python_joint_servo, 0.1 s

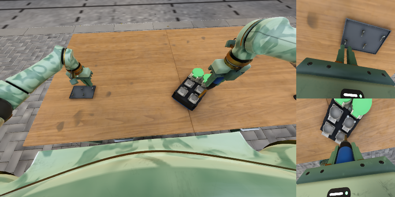R joints 84 74 -79 129 120 -110 89, 379 -320 196, 2 0 -100, 0 -100 0, 36. L joints 63 45 -64 78 -144 101 173, 539 332 48, 0 0 -100, 8 100 0, 9. Torso joints 306. Base. Camera 142 -6 562, 45 -4 -89, -9 -100 0
right.servo_j([1.475, 1.300, -1.376, 2.246, 2.093, -1.911, 1.558])
right.gripper.move(0.036)
left.servo_j([1.101, 0.787, -1.126, 1.358, -2.521, 1.769, 3.012])
left.gripper.move(0.009)
torso.move(0.306)
base.move(0.000, 0.000, 0.000)

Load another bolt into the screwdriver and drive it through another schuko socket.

right.servo_j([1.468, 1.303, -1.377, 2.251, 2.079, -1.905, 1.557])
right.gripper.move(0.026)
left.gripper.move(0.010)
